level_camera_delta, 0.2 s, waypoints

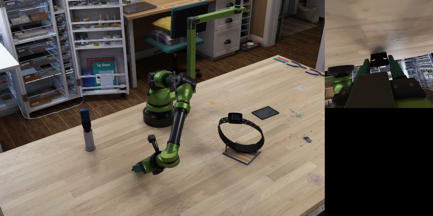R -107 958 1150, -52 63 58, -75 -1 -66, 54. Camera 1757, -1 52 86, 100 3 0

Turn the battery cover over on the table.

R503502498495500496497
